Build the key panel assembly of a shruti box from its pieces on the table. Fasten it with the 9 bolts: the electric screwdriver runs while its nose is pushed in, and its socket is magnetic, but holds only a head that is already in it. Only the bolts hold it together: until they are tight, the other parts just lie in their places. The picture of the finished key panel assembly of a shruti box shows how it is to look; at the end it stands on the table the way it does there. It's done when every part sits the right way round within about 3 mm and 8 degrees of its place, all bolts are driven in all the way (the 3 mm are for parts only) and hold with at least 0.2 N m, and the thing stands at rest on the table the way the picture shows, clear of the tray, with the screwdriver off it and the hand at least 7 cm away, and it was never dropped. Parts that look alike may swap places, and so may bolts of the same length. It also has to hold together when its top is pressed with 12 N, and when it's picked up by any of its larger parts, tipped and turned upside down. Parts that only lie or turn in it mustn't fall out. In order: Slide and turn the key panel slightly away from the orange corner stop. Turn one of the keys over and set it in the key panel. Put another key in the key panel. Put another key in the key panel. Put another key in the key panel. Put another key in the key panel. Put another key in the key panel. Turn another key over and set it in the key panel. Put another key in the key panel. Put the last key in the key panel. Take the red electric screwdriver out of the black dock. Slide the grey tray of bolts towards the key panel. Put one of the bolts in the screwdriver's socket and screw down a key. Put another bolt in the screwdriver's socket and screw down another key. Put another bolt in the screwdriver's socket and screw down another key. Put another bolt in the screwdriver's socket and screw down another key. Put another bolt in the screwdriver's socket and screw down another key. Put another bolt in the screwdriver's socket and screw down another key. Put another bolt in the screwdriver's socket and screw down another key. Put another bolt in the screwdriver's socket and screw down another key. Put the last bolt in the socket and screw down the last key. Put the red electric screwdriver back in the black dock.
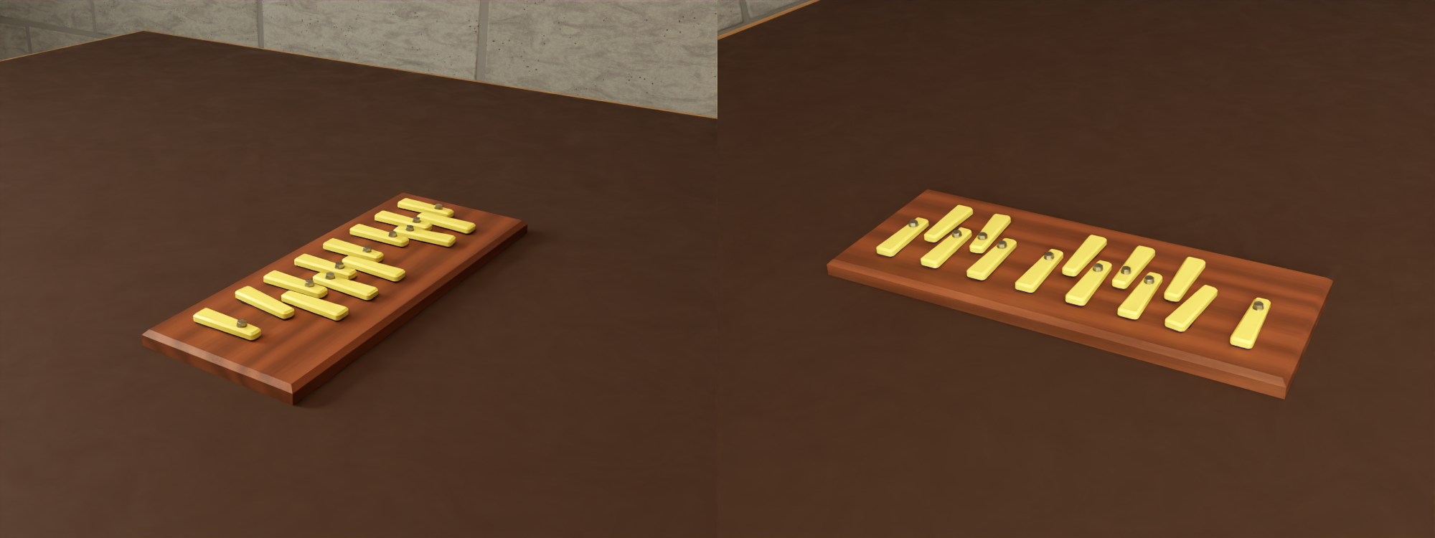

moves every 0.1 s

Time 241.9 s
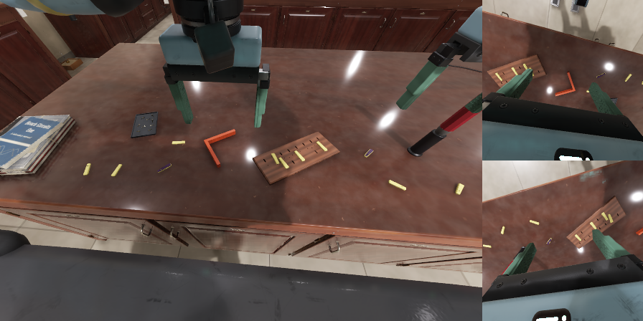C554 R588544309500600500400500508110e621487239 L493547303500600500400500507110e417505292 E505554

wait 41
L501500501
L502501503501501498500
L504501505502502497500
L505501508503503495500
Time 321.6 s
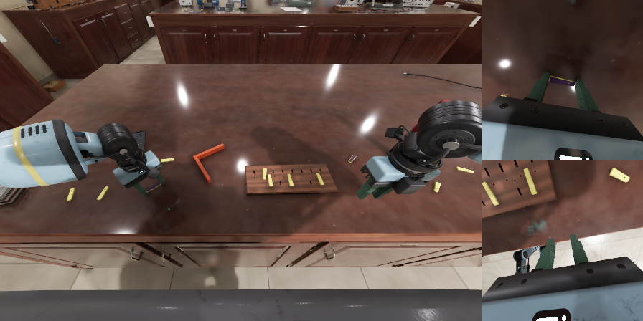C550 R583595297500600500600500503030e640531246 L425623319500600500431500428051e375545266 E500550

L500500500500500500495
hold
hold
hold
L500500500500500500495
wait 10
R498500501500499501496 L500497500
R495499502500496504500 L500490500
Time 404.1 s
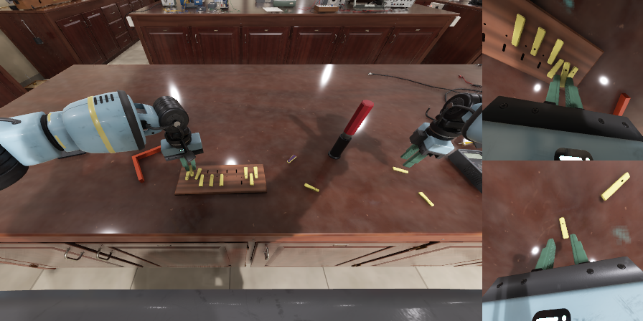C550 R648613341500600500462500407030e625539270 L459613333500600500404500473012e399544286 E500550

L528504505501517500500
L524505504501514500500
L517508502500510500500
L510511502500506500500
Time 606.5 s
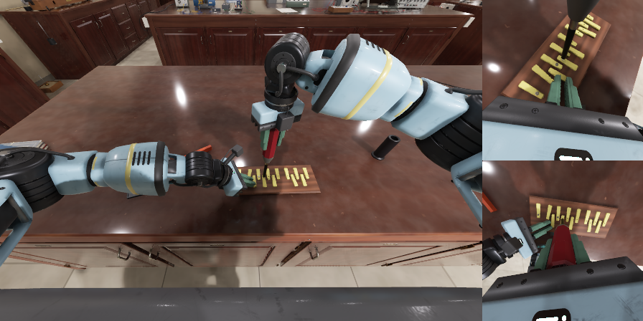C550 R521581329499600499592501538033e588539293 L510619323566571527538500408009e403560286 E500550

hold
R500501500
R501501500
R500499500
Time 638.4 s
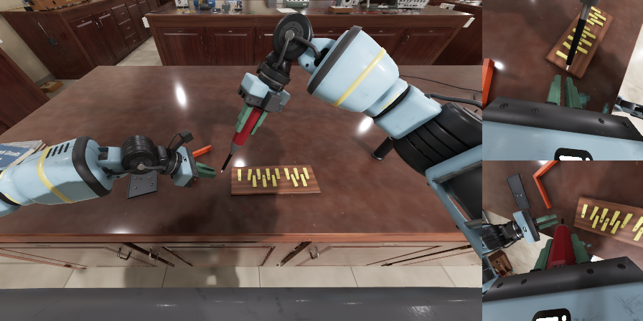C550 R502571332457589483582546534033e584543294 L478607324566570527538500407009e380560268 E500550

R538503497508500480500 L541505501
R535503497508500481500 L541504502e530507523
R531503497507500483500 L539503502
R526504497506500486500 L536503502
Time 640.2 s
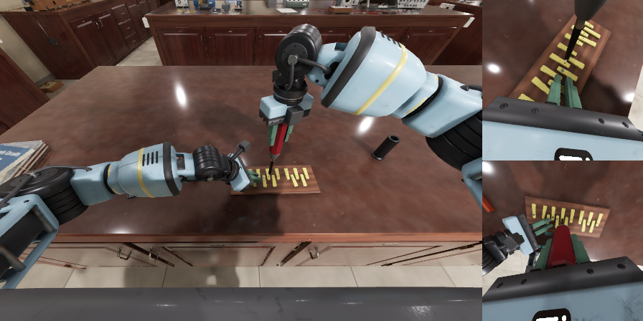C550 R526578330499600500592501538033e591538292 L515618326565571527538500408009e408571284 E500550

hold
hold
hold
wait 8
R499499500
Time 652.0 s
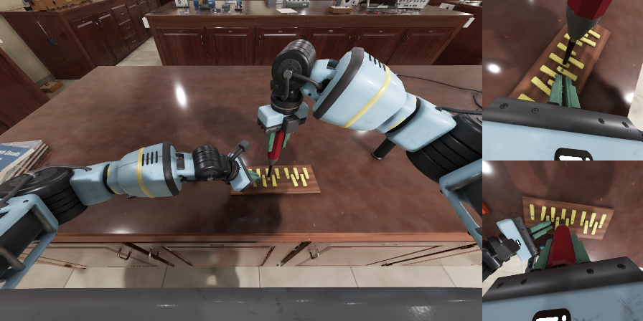C550 R525584330500600500593500538033e590547292 L515618326565571527538500408000e408571284 E500550

R501504501e502497499 L498506500
R501502501 L498507500
R500501500e503492500 L500505500
R500501500 L500504500
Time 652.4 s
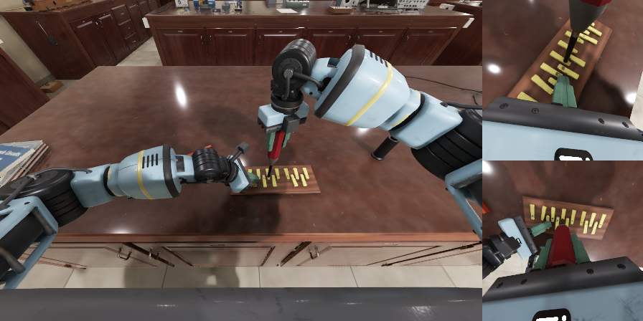C550 R526583330500600500593500538033e591545292 L515619326566570527538501408000e407571283 E500550

R500499500e502491500
R500497501
R500496501e502490499
R500492500
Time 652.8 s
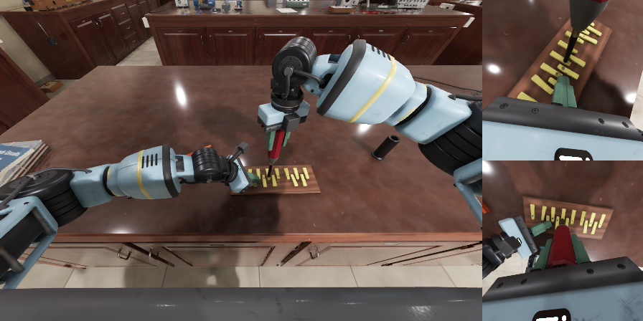C550 R525583330500600499593500538033e591542292 L515619326566570527538500408000e407572283 E500550

R500489500
R500491500 L500499500
L500491500499499501500
L495485500495495500500
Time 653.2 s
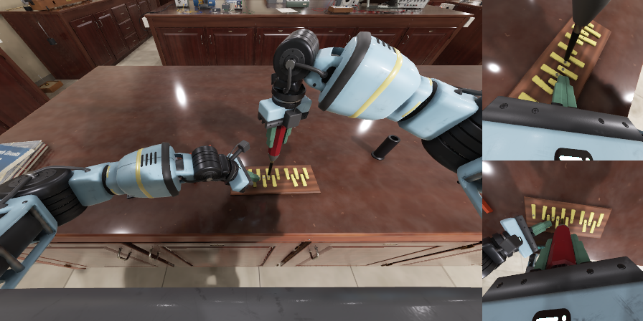C550 R525580330500600500593500538033e591540292 L514617326565571527539499408000e407571283 E500550

L486486500488488499514
L478491501482482499512
R500499500 L474495503479478499500
L472499503477475500500e488495496
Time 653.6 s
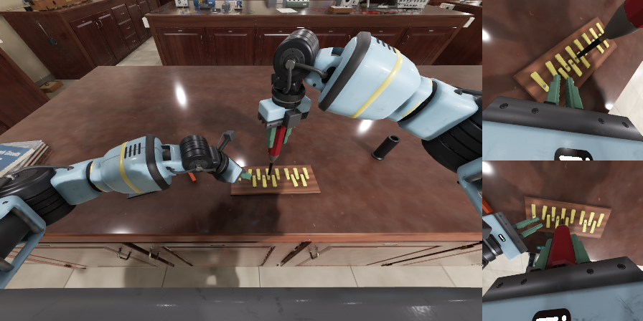C550 R525580330500600500593500538033e591540292 L506614327560576525560479423012e403569282 E500550

L471500502477473500500
R499495500 L471499502478473500500
R497490500500500501500 L470501501479472500500
R488488501498500506500 L470501502480471500500
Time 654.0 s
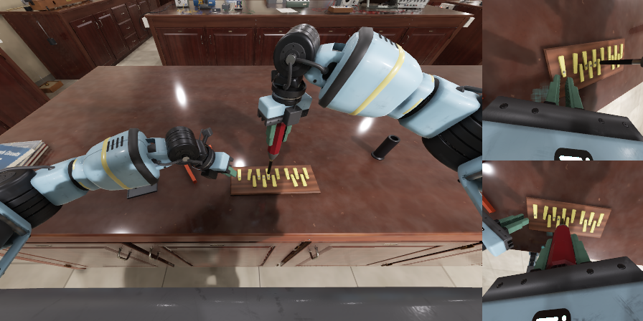C550 R525578331498600499593502538033e591539292 L492614327549584521585457470012e397568280 E500550

R477490501495500512500 L470501502480471501500e489494496
R467492502493500517500 L471501503481471501500
R461493502492500521500 L471501503482470502500
R460494502492500521500 L470500502483469502500
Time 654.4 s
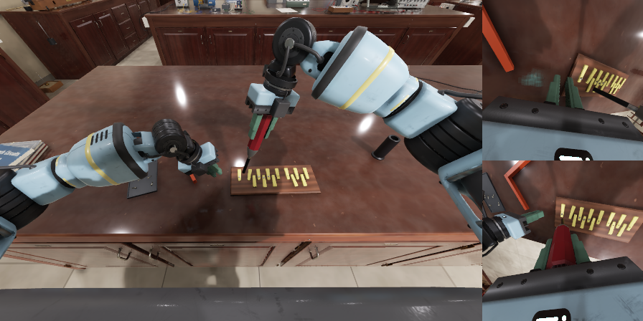C550 R512575331476596490589526536033e586542294 L481614328541590517589457515012e393566277 E500550

R463495502492500519500 L470499502484469503500
R468495502493500517500 L470500502485469503500
R474496502495500514500 L470500502486468503500
R480497501496500511500 L470500501487467503500e492493496
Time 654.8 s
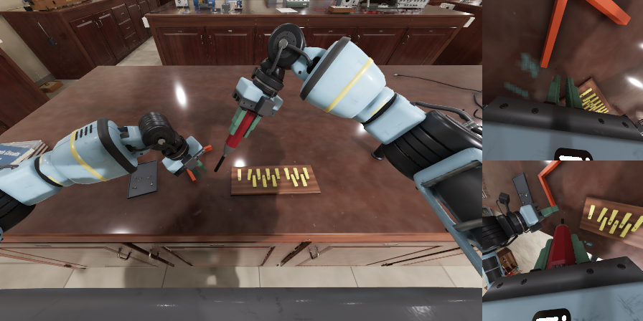C550 R497573332451585480578553532033e580548295 L466614329529595512567471568012e389564275 E500550

R485497500497500509500 L470500501487467504500
R491497500498500505500 L470500502488467504500
L471500502489467505500
R500499500500500501500 L470499502490467505500
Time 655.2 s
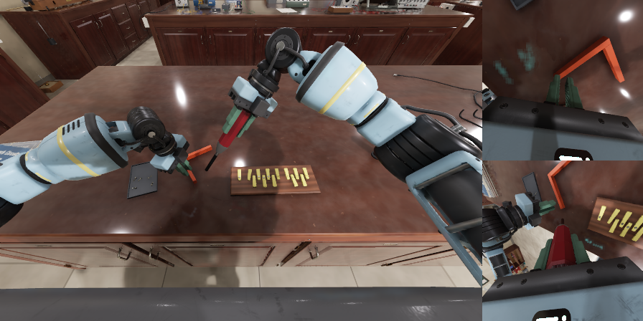C550 R493573332446581478575559531033e578550295 L454614330519598508532486594012e386562274 E500550

L470499502492467505500
L471500502493467506500
L472500502493469506500
L472500502495471505500
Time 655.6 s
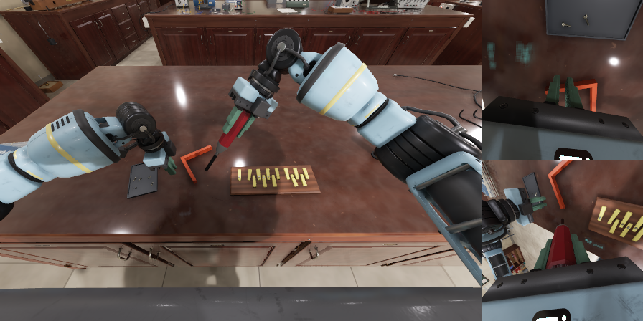C550 R494573332445581478575559531033e578550295 L442614331509600504485498599012e384561273 E500550

L472501502496473505500e494494496
L471504502497477505500
L470507502498482504500
R500499500 L473510501498488503500
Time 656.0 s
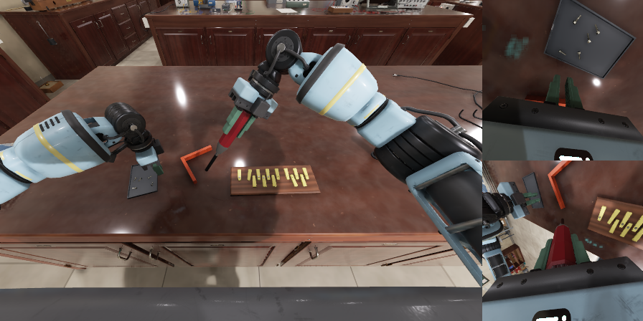C550 R494573332445581478575559531033e578551295 L429616331501600501452500588012e381560270 E500550

L477510502
L481509502500499501500
L484508501
L488506501
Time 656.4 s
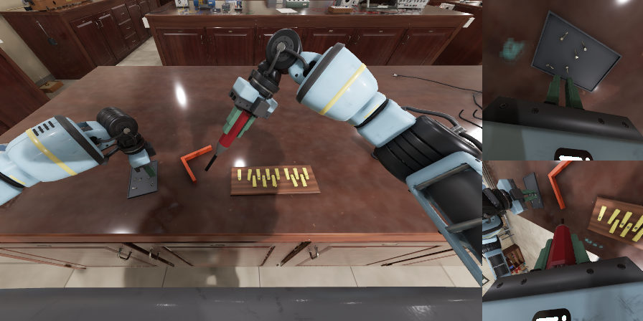C550 R494573332445581478575559531033e578550295 L420620332499600500447500585012e379560268 E500550

L491505501
L495503500
hold
hold
hold
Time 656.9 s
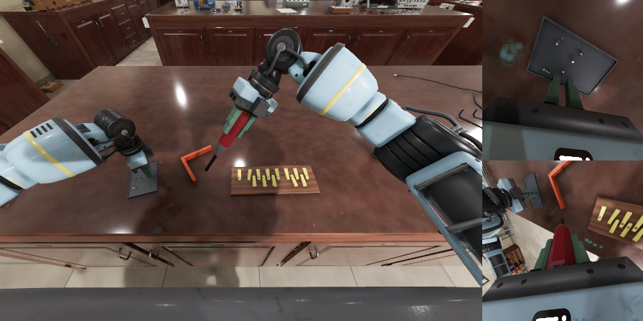C550 R494573332445581478575559531033e578550295 L418621332499600500447500585012e378561267 E500550

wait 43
L500500500
L500502500500502500500
L501504499500505500500
L501506499500505500500
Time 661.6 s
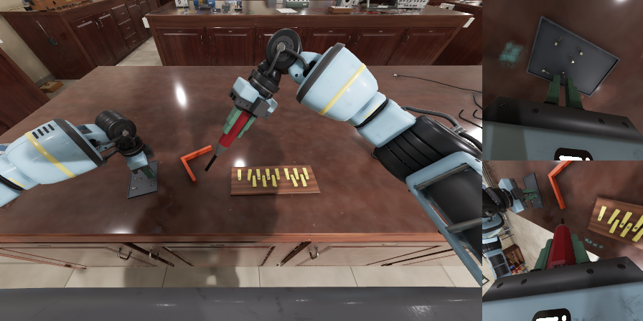C550 R494573332445581478575559531033e578550295 L418622332499600500451500587012e378561267 E500550

L500505500
L500505500500501500500
L500505500
L500505499
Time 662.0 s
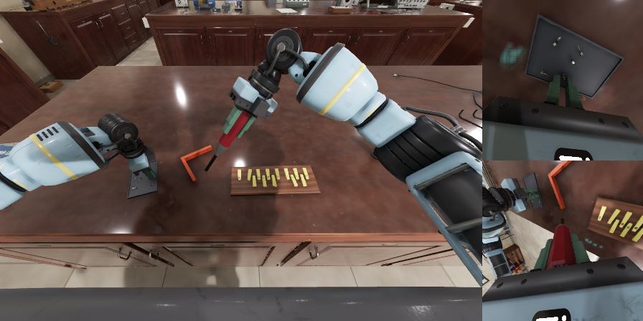C550 R494573332445581478575559531033e578550295 L418624332499600500453500588012e379562267 E500550

L500504499
L500503500
L500503501
L500500500
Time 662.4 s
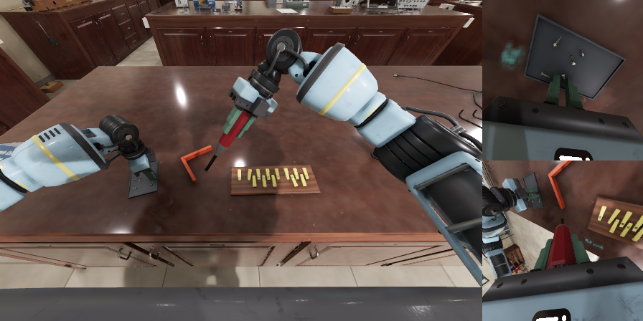C550 R494573333445581478575559531033e578550295 L418625332499600500453500588012e379563267 E500550

hold
hold
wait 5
L499500500500500500488
hold
